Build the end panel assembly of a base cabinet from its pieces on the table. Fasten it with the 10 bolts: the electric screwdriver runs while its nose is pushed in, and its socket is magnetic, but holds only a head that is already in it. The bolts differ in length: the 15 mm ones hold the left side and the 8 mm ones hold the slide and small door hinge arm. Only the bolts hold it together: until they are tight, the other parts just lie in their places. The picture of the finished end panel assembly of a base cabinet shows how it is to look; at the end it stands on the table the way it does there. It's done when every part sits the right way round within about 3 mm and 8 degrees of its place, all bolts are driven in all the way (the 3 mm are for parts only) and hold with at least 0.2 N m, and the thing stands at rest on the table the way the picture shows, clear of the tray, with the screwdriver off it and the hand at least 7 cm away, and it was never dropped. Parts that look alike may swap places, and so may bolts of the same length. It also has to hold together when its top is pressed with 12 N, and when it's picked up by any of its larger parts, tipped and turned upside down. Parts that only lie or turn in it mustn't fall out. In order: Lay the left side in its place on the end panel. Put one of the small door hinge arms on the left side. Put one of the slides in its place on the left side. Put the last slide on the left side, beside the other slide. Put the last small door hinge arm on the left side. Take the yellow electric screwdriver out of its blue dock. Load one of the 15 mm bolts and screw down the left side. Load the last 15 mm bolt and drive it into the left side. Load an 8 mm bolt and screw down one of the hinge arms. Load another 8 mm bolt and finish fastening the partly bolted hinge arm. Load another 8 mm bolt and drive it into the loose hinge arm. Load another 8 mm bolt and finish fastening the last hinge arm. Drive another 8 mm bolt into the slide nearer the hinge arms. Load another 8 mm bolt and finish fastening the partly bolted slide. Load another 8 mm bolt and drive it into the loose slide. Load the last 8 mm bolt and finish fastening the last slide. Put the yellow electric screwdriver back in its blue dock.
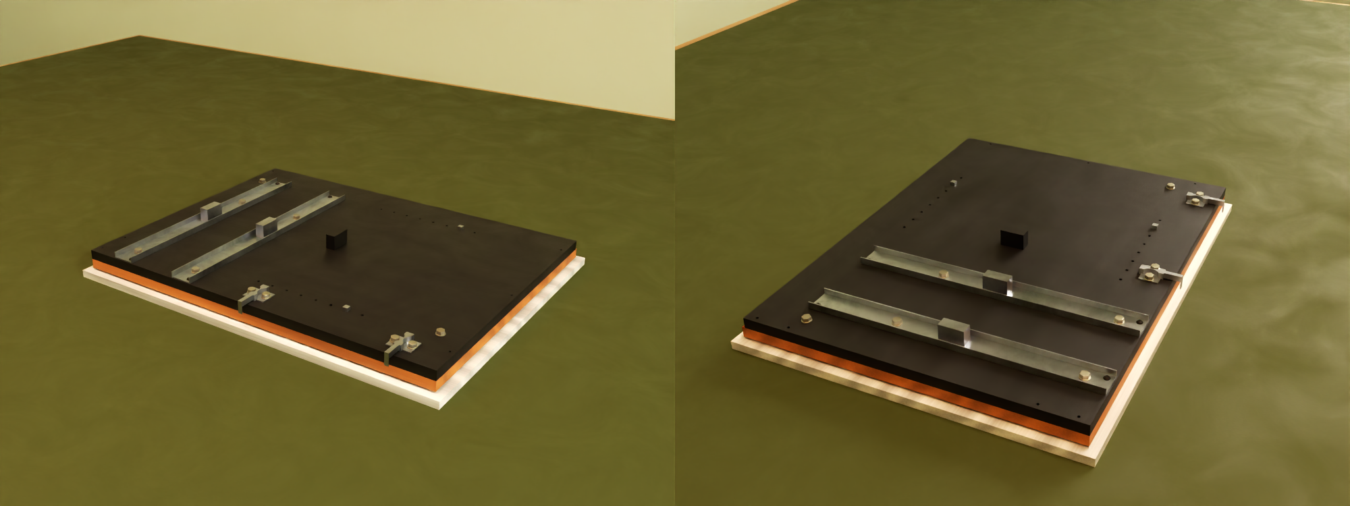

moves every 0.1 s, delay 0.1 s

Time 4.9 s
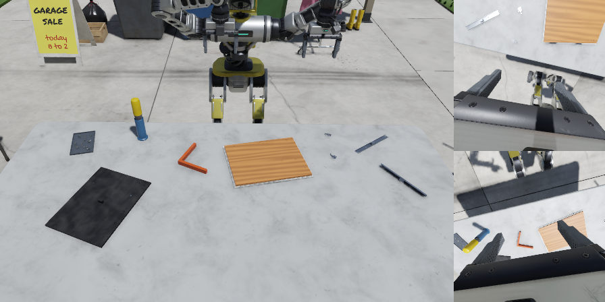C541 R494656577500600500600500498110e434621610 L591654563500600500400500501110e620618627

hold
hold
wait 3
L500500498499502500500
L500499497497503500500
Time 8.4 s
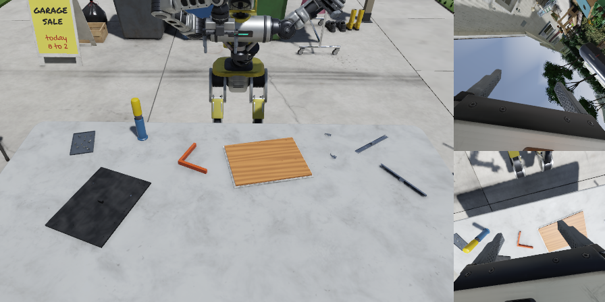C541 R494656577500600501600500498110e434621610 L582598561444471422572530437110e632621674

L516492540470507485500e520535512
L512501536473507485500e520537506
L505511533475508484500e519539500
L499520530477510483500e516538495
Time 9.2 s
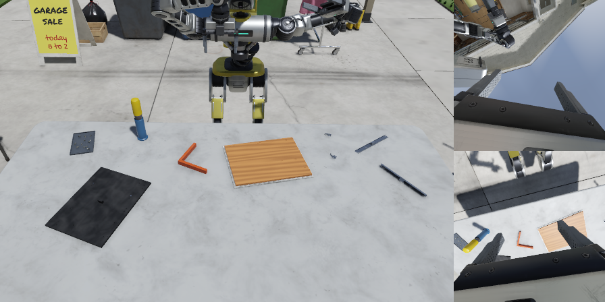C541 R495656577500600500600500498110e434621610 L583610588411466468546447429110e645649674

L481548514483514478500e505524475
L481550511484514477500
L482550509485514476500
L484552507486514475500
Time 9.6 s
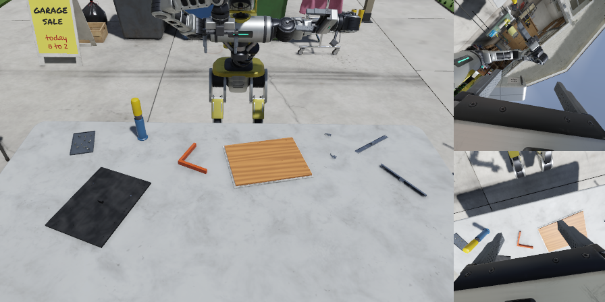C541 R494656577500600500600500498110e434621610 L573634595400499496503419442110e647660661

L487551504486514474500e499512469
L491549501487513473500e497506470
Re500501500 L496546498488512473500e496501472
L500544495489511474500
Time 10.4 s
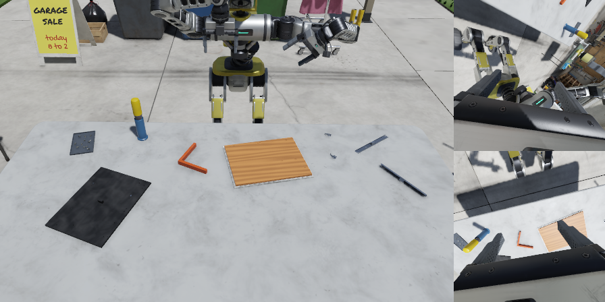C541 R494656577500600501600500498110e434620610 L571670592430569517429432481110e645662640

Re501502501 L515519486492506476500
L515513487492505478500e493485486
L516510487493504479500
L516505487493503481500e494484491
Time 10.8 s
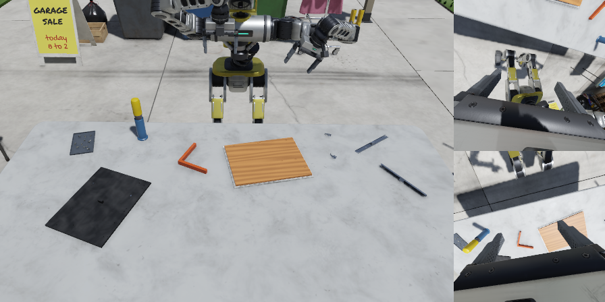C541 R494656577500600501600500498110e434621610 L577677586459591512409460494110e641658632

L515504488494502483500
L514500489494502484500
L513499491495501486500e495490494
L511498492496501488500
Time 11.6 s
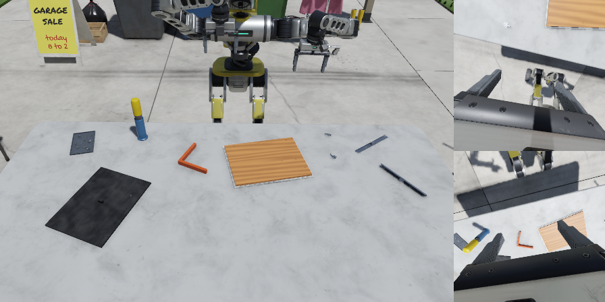C541 R494656577500600500600500498110e434621610 L588678579498600500400498501110e637650626

Le499496501
hold
hold
hold
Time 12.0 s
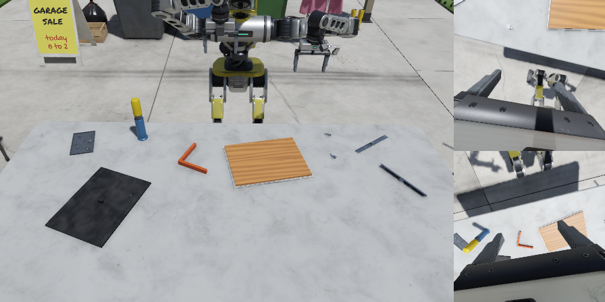C541 R494656577500600500600500498110e434621610 L588678578499600500400499501110e637649626

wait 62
B499500497
R497500501500501500500 L497500498500501499500 B495500488
R491500503500503500500 L491500494500503499500 B489500475
R483499505500504500500 L484499491500505500500 B484501461
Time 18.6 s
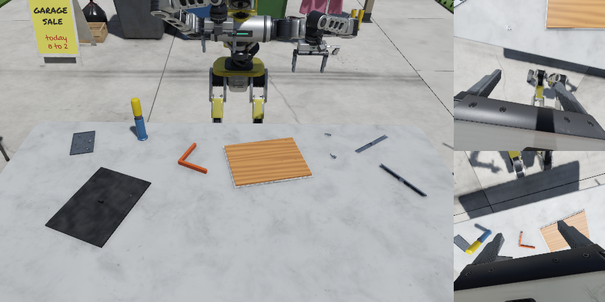C541 R491656579500600501600500495110e433621612 L585678577500600500400500505110e636649625

R480499507500505500500 L479499489500505500500 B479501449
R482500507500506500500 L479500490500505500500 B475501439
R484500508500505500500 L481500493500505500500 B472501432
R487499508500503500500 L484499495499504500500 B470502429
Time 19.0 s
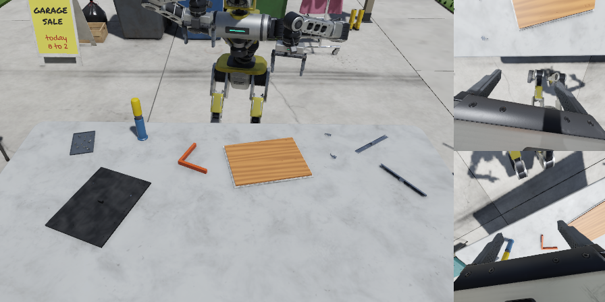C541 R466656602500600501595500467110e416623648 L556678574500600500405500532110e616646607

R492499505500502500500 L489500497 B470502428
L496500499500501501500 B471502430
R501500500 L501500500 B474502435
R504501497 L506501500500499500500 B477502443
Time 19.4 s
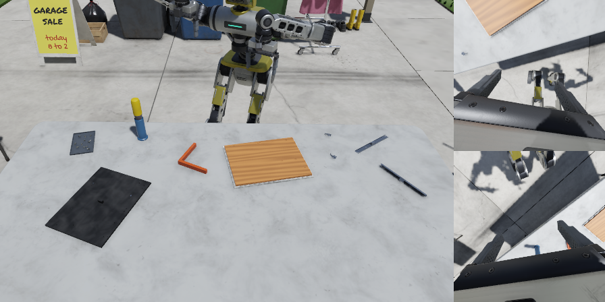C541 R453656626500600500586500448110e412623677 L535677580500600500414500552110e602646600

R508500493500498500500 L511501500500498500500 B481501453
R510500489500496500500 L516500500500496500500 B486500465
R511500487500495500500e509495488 L520500500500495500500 B491500478
R513501485500495500500 L523500499500495500500 B497500490
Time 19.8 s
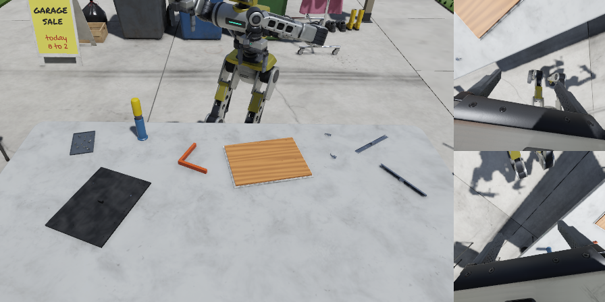C541 R451656639501600500581500441110e416623698 L528678586500600500419500559110e595647598

R513500486500495500500 L521500499500495500500 B506500492
L511501500 B516500484
R496501500500501500500 L496501499500501500500 B525500470
R490501508500503500500 L485500499500503500500 B534499458
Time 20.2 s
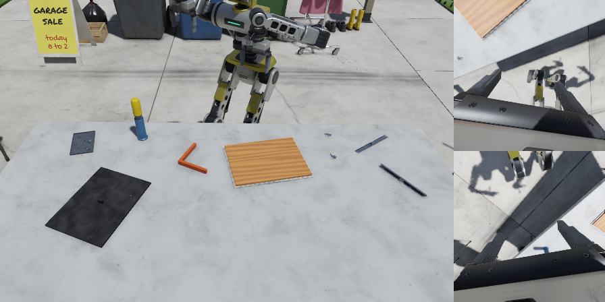C541 R448656635500600500580500440110e416622696 L524678581499600500420500560110e591649592

R489501512500504500500 L480500500500504499500 B542498448
R490501512500505500500 L480500500500505499500 B548497440
R492500511500505500500 L482501501500505500500 B553496433
R495500511500504500500 L486500502500504500500e489495499 B558496428
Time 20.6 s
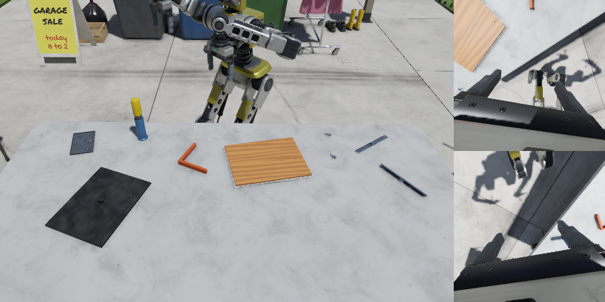C541 R420656639500600500563500422110e402622706 L482678568500600500437500578110e550647564

R496500508 L489500502 B560496425
R497500505500502499500 L492500502500502500500 B561496424
B560496426
R500500501500500500500 B558496429
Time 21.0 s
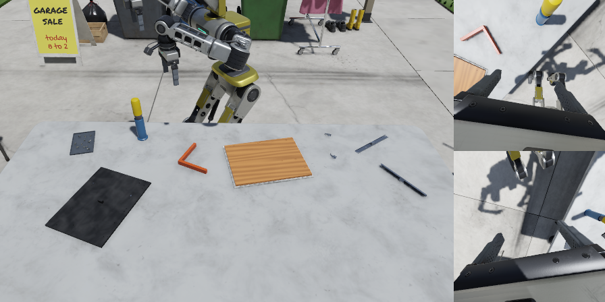C541 R394656646501600500543500409110e391623714 L437678563500600500457500590110e510646547

R501500499 L503500499500499500500 B553496434
R501500496500498500500 L506500498500498500500 B547497440
R502499493500497500500 L509499496500497500500 B541498449
R502499490501497500500 L511499493500497501500 B533499459
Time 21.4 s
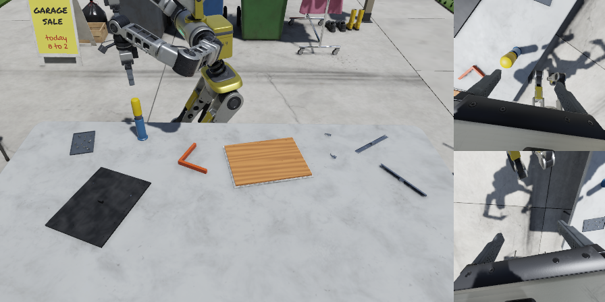C541 R371656654501600500526500403110e381623722 L398678565500600500474500597110e464646535

R501500487501496500500 L513500491500496501500 B524499470
R501500485500495501500 L516500490500496500500 B515500481
R501499484499495501500e500496486 L517499488500495500500 B507500494
R501499482500495500500 L517499487500495500500 B509500504
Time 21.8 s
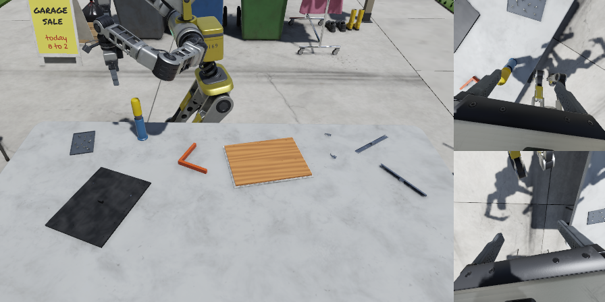C541 R361656653501600500525500403110e375622720 L388678562500600500475500597110e447648529

R502499483500495500500 L517499488500495500500 B521500512
R499502485500496500500 L513501489500496500500 B536501518
R498503487500497500500 L509502491500496500500 B548501524
R500500490500497500500 L508501493500497500500 B555501527
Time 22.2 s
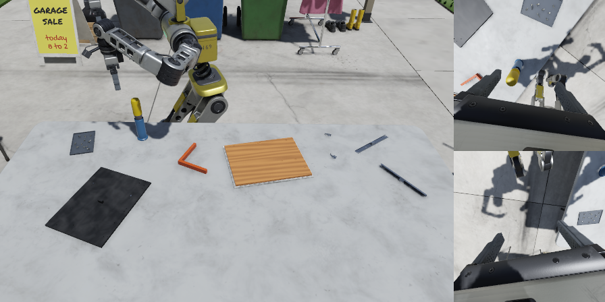C541 R350656636500600500536500407110e358621705 L387678550499600500463500593110e448650523

R501499493500498500500 L507500496500498499500 B559502529
R500500496500499500500 L504500498 B558502529
B552501526
R500500502 L499500501 B543501522
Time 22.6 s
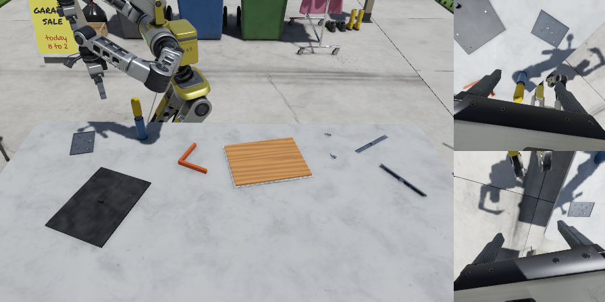C541 R330656618500600500545500411110e337621689 L376678536500600500455500589110e440651515

R501499505500501500500 L497499503500501500500 B531501516
R500500507500502500500 L494500503500502500500 B517500509
R499499510500503500500 L492500505500503501500
R499498511499503500500 L492499506500503501500
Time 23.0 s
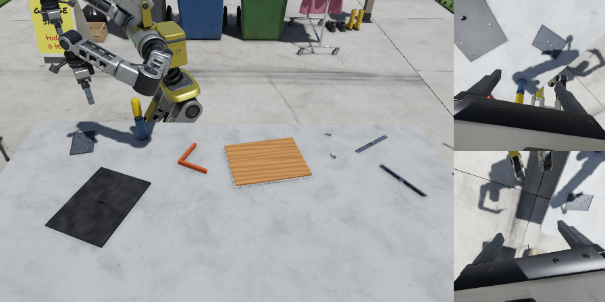C541 R320656612501600501547500412110e321621680 L367678530500600500453500588110e431650510

R500499507 L493499504
R499501502500501500500 L495500501500501500500
hold
hold
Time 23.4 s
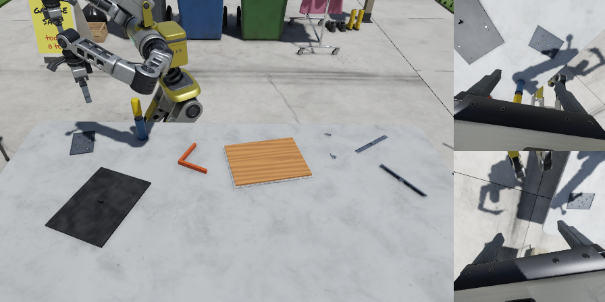C541 R321656614501600500545500411110e321622683 L365678531500600500455500589110e429650510

hold
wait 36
L501501498500498500500
L502501493500494500460
L506503481500483500460
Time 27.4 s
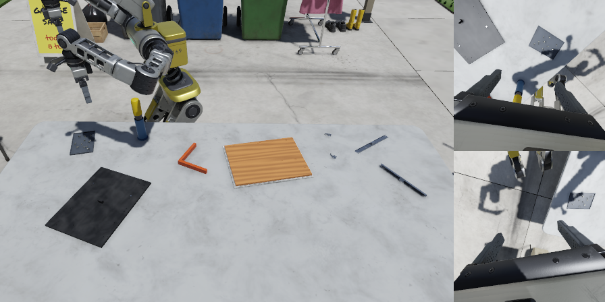C541 R320656614501600500545500411110e321622683 L365678531499600500453500588108e429650510

L510506468500471500460
L511509460500465500460
L510512457500463500469
L510515456500462500500
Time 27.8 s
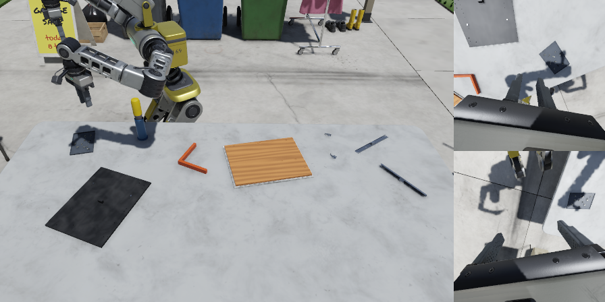C541 R320656614501600500545500411110e321622683 L370682514499600500416499554022e437654510

L511516455500461500500
L512519453500460500500
L512521451499459500500
L511522451499460500500e505503500
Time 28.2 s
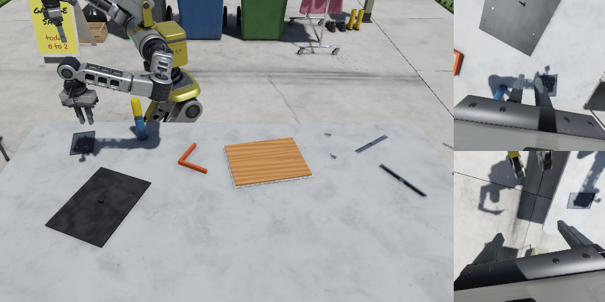C541 R320656614501600500545500411110e321622683 L375689495500600501400500503022e441657510

L510522453500461500500
L510525456500461500500
L510527457499462500500
L510528457499462500500
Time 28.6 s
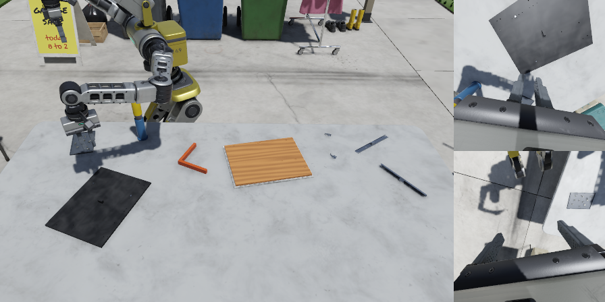C541 R320656614501600500545500411110e321621683 L380701473500600501421500439022e441659510

L510528456499463500500
L509529458499468500500
L508528463499475500500
L505519475499485500500
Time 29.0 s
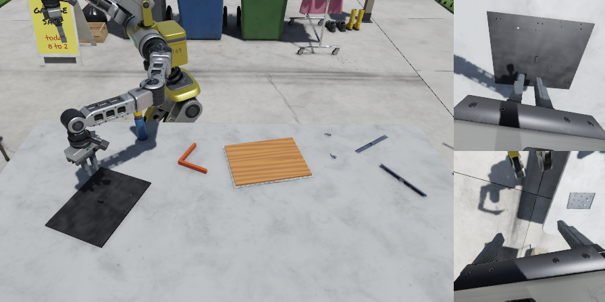C541 R320656614501600500545500411110e321621683 L385712456500600501455501411022e436661509

L502509488499494500500
L499502496
L499500499
hold
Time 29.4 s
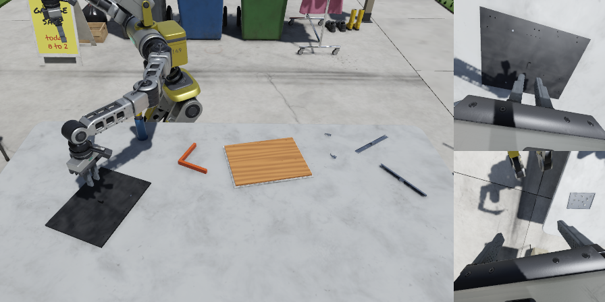C541 R320656614501600500545500411110e321621683 L386716451501600500464500407022e430663509

hold
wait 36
L500502499
L500505499
L500510500
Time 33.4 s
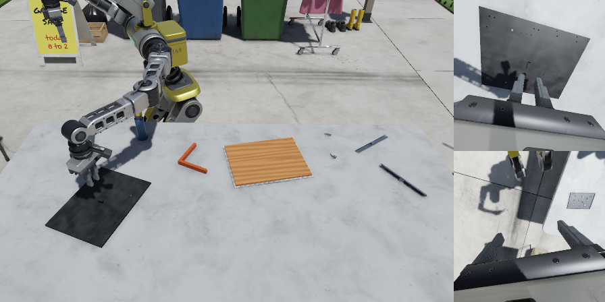C541 R320656614501600500545500411110e321621683 L386716451500600500464500407022e430663509

L500519500
L500526500
L499529500
L499529501
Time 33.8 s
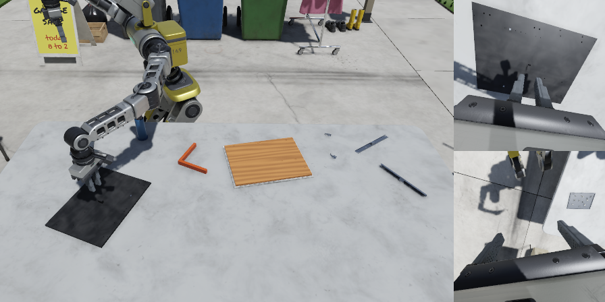C541 R320656614501600500545500411110e321621683 L386724451501600500464500407022e430665509

L500528501
L500526501500500501500
L500521500
L500516500
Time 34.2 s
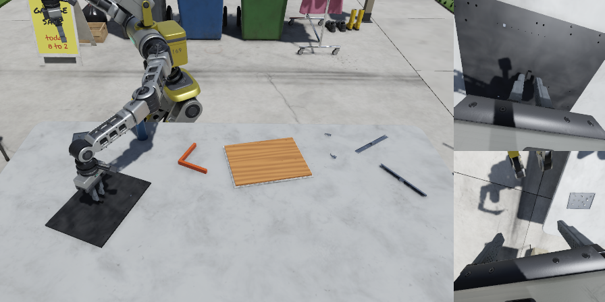C541 R320656614501600500545500411110e321621683 L386736451500600500464500407022e429670509

L500512501
L501509501
L500505499
hold
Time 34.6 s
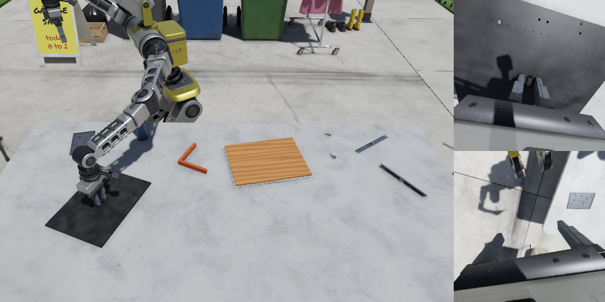C541 R320656614501600500545500411110e321621683 L386742452500600500464500407022e428672509

L500501500
L500501500500500500478
hold
hold
